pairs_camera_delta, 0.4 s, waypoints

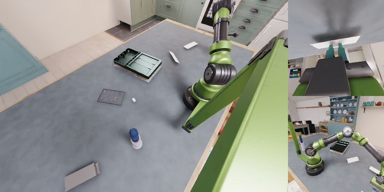R 620 -309 790, 42 82 38, 76 -55 35, 17. Camera 533, 0 -55 -84

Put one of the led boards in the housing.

position x=-152 y=-6 z=-40 rotation rx=+4.0 ry=+8.6 rz=+17.0 grip=-17
